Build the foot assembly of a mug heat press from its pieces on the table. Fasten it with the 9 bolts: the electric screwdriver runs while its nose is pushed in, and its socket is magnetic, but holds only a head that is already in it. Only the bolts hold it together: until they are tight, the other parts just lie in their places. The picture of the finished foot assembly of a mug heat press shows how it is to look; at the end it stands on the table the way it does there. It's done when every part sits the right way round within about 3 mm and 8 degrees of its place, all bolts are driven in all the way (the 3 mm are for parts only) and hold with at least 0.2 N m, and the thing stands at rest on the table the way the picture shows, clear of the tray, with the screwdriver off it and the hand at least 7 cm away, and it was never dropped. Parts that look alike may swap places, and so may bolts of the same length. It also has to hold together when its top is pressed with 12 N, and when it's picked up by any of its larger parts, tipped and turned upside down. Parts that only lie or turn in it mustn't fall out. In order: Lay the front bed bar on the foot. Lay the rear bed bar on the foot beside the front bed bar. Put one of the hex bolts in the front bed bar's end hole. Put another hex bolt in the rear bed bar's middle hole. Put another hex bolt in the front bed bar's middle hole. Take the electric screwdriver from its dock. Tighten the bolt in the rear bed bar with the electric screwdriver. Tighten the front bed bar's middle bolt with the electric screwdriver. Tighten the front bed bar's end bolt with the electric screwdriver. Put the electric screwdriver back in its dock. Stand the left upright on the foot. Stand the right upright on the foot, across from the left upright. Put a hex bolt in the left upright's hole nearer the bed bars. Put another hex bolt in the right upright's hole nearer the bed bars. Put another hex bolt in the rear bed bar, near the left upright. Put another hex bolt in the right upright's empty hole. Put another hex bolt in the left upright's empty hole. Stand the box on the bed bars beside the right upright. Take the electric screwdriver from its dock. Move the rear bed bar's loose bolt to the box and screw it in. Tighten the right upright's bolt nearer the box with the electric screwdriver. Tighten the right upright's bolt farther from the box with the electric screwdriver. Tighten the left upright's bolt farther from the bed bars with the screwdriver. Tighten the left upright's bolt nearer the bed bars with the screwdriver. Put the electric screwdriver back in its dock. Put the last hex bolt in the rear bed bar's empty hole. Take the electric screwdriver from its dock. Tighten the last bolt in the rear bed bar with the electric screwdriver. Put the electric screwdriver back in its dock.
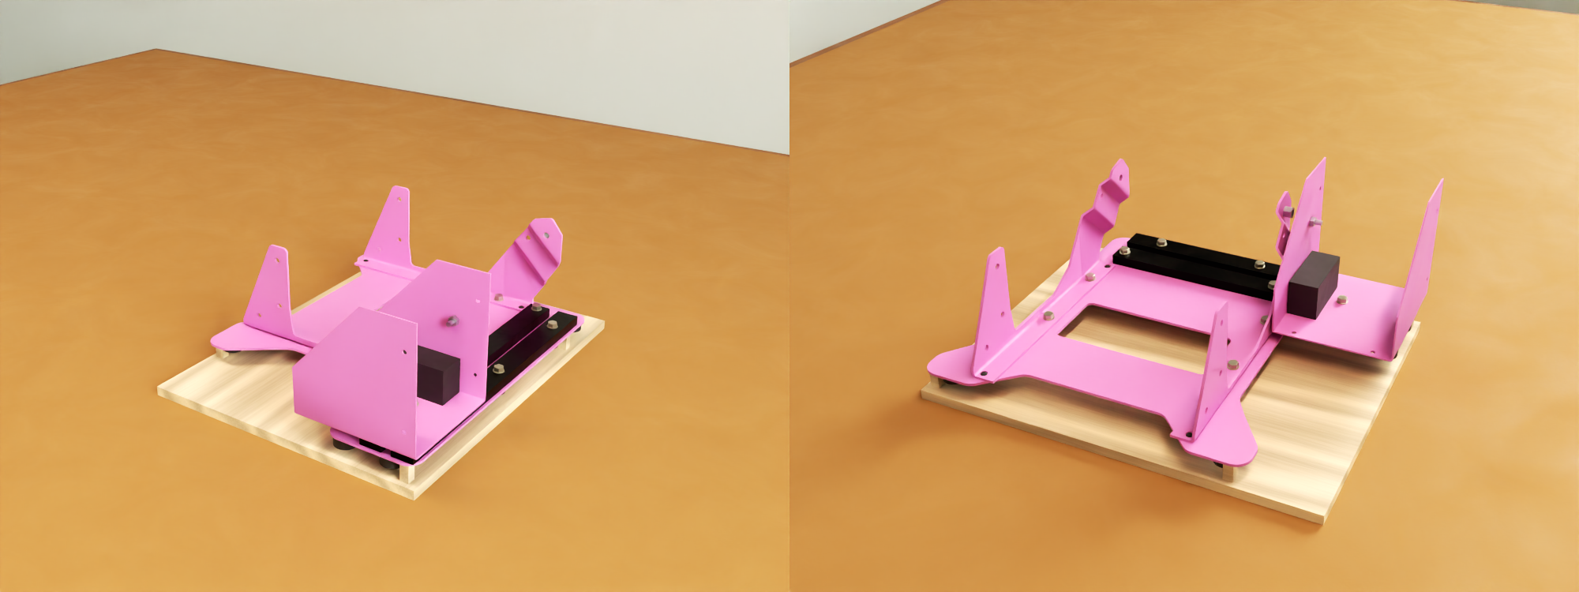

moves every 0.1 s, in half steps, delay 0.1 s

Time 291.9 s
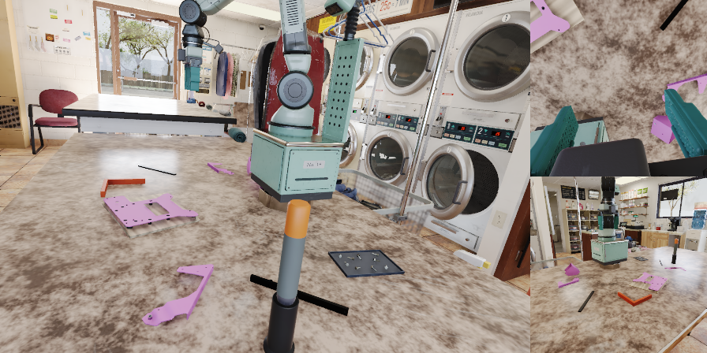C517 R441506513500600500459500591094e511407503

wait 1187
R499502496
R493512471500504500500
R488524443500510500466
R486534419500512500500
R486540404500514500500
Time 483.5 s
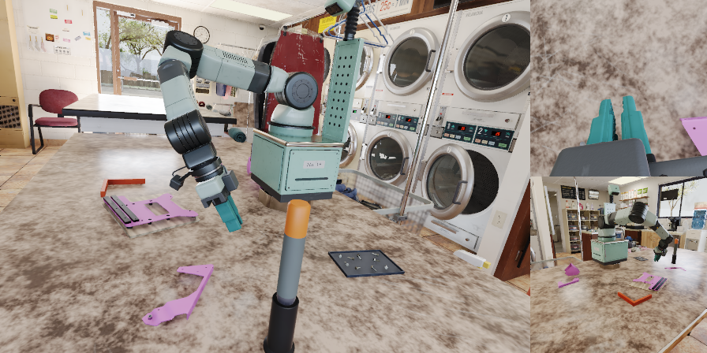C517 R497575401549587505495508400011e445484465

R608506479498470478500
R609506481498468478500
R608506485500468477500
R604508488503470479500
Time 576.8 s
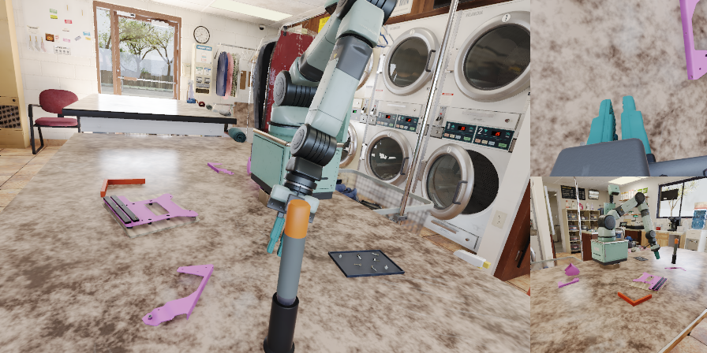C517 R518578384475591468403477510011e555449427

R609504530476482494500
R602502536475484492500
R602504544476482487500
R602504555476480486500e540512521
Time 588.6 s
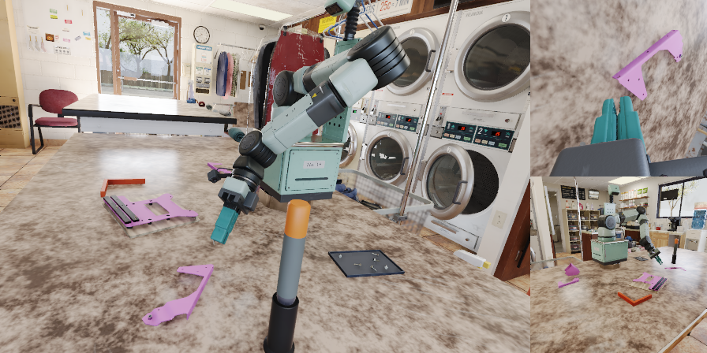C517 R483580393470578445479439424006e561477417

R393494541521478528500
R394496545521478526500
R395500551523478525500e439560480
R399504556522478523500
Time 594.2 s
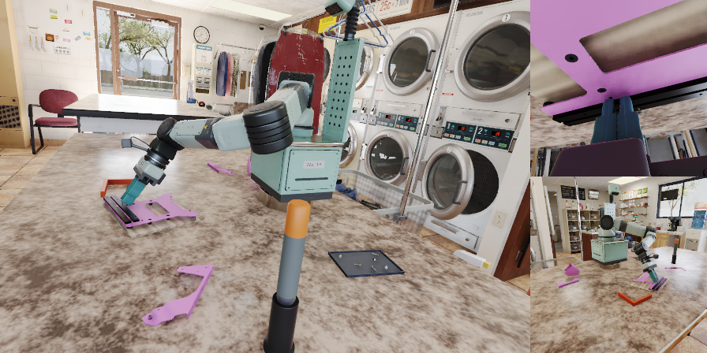C517 R413584443452582470553500415006e507518414

R500504500
hold
hold
hold
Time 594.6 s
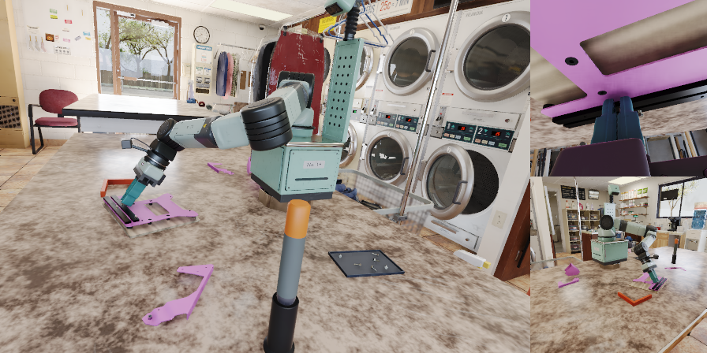C517 R413585443452582470553500415006e506517414

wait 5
R500500500500500500514
R500500500500500500506
hold
hold
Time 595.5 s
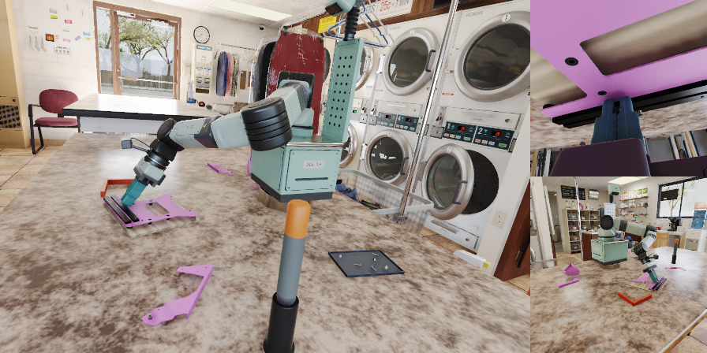C517 R413585443452582470553500415006e506517414

hold
hold
R502496501
R507484504
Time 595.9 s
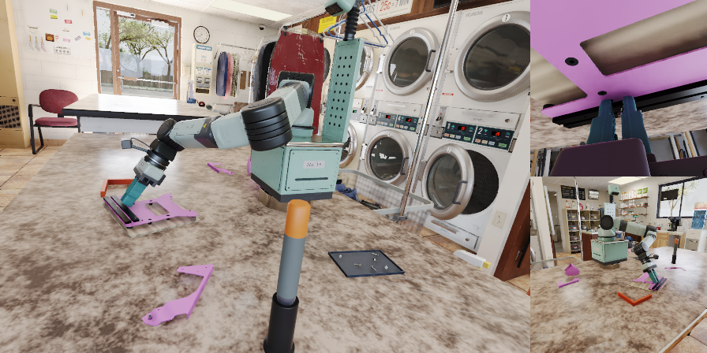C517 R413585443452582470553500415012e506517414

R512472507
R513466511
R511470512
R508482506
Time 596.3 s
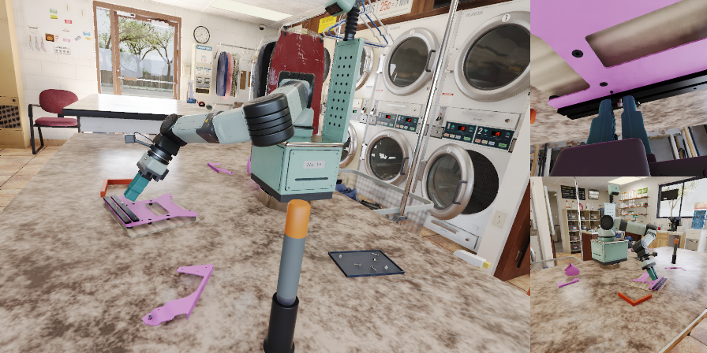C517 R415580445451582470553500415012e507514413

hold
hold
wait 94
R502498500
R511486495499502496500
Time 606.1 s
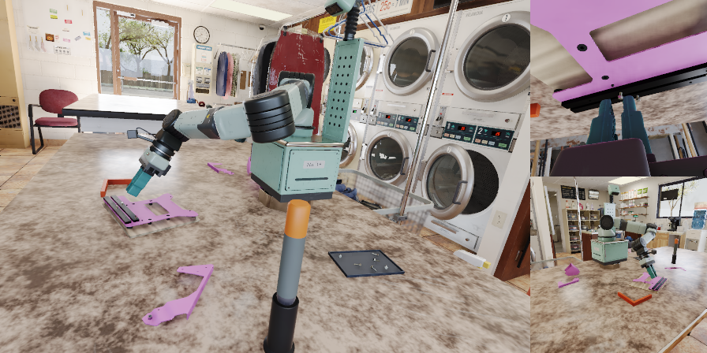C517 R416578445452582470553500415012e507512413

R524472488497504495540
R542464469493508487540
R557464447489512482540
R565460430488516476537e563418486
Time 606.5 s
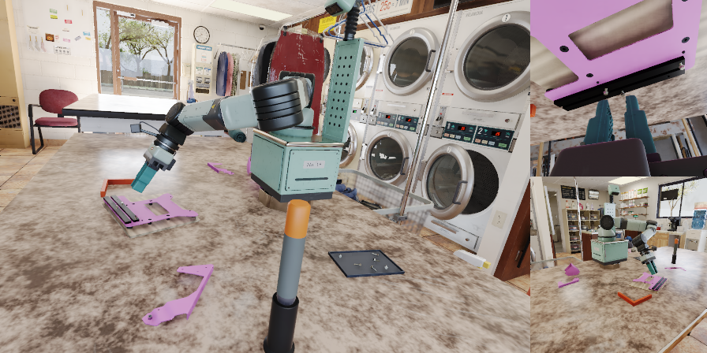C517 R423572441455584469549494413024e510506411

R570458425489520474500
R566458426491520471500e565414498
R567460421493520471500
R566462419495522472500e565424511
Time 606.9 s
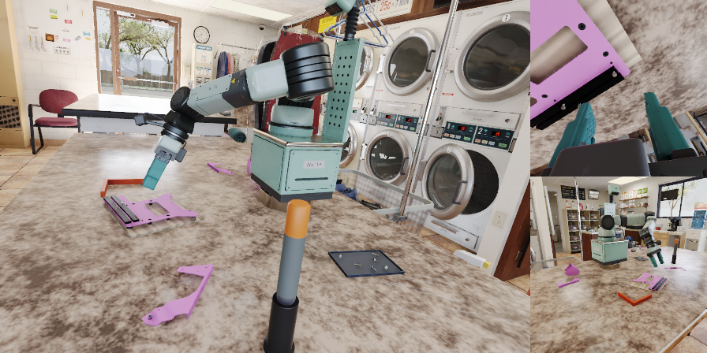C517 R437564426467589468534479408054e524488410

R566462419498524474500
R568460419498524474500e562438517
R571458420500524475500
R569460423502524477500e557458521
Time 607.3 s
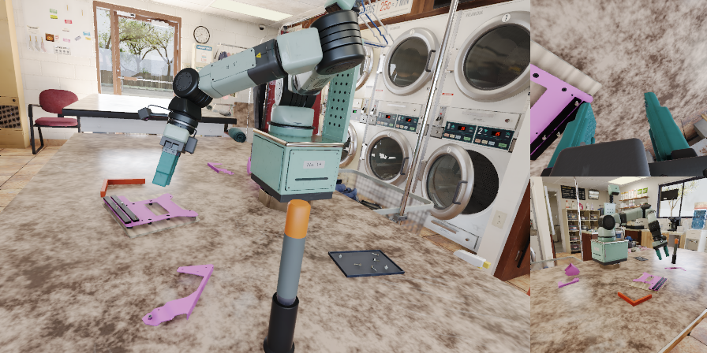C517 R451556409479593470514473405054e537473413

R569462423503524479500
R566464426503524481500e545480515
R563462422505524480500
R561464425506524482500e533494510
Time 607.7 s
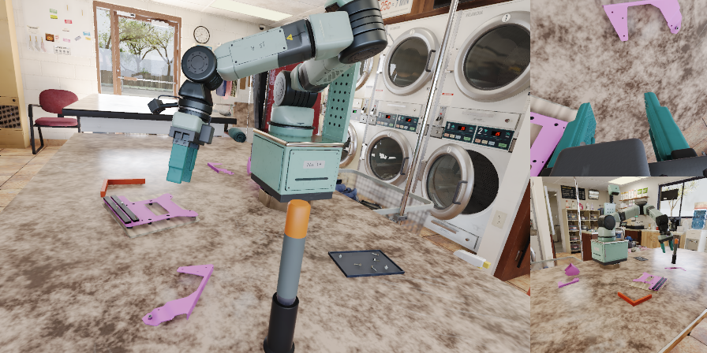C517 R465548393488596476493475404054e548466417

R567462421506524484500
R565464424509524487500
R567464421509524487500
R566468426508522490500e519512501
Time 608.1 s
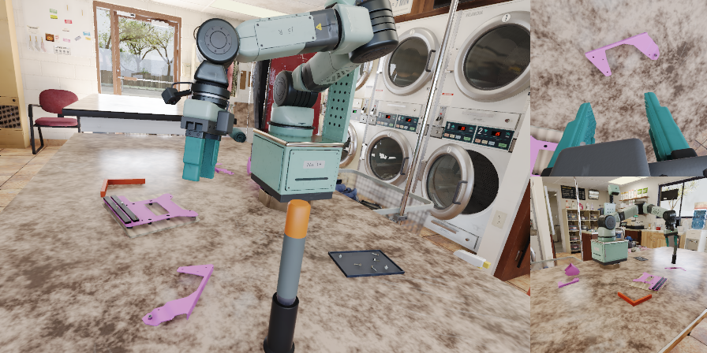C517 R478540377494598483475482405054e554465419

R571468422508522492500
R571468420509522494500
R569470423509520494500
R570470425509520494500
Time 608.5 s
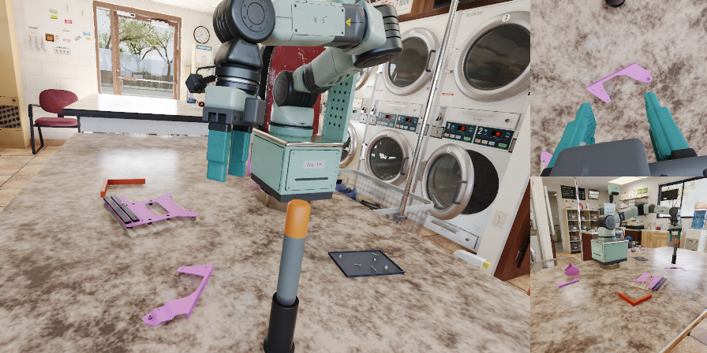C517 R493533361497599490459490409054e557467419

R573472428509520494500
R572474434509520496500
R573478436508518498500
R561496447506514499500
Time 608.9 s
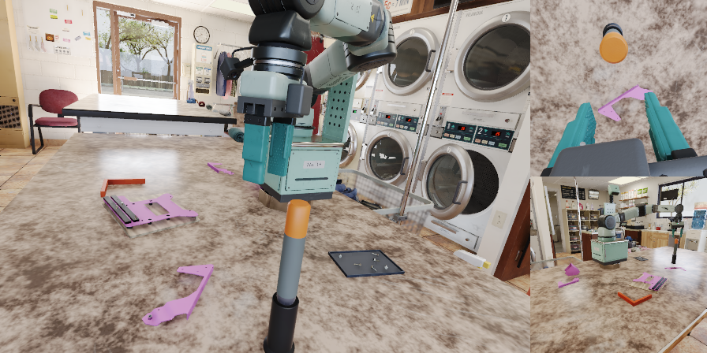C517 R508528347500600497447497415054e554470417

R545518464504510499500
R526534479502506500500
R512536491
R502526500500502498500
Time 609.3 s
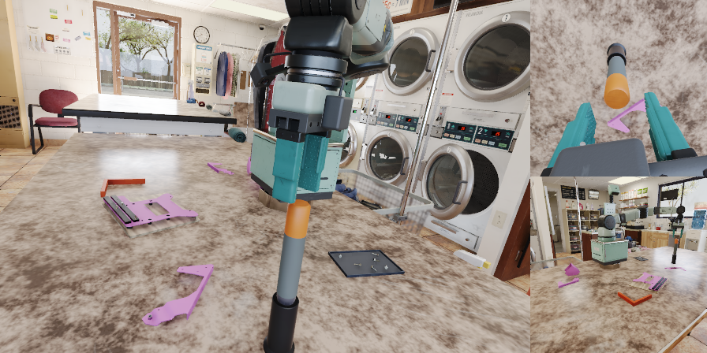C517 R516531340499600500441500419054e551475415

R500510500
hold
R500500500
hold
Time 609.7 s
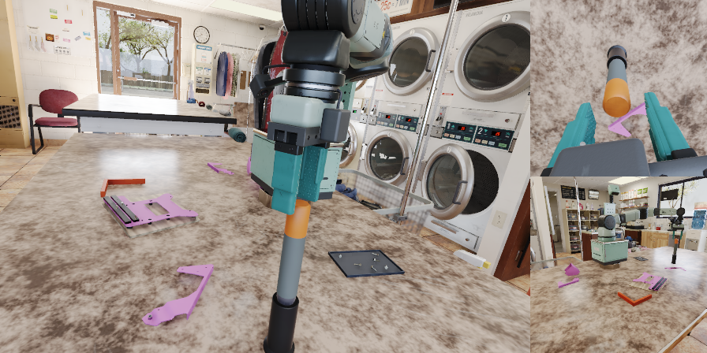C517 R516534340500600500441500419054e551476414

hold
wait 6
R502508500
R501522498
R503538497
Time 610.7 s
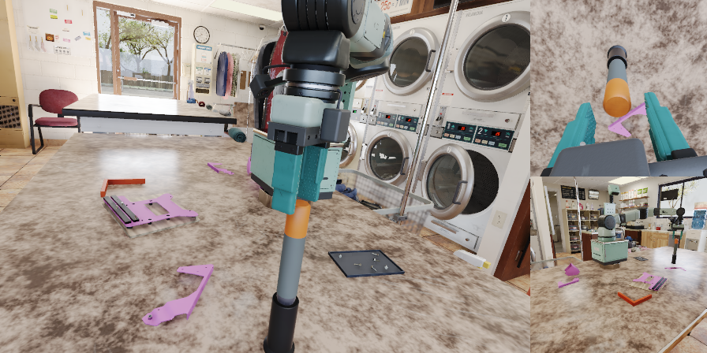C517 R516534340500600500441500419054e551477414

R505544497
R508548498e509532496
R504548499
R500546500
